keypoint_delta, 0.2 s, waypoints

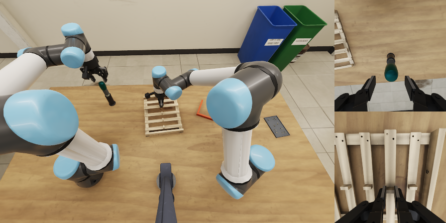R -42 796 566, 0 100 -1, -12 1 99, 17. L -399 603 605, 0 100 0, -100 0 5, 62. Camera 850, 0 85 53, 100 0 0

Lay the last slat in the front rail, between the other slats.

R499503499499500518503500484 L500500500500500501500500499
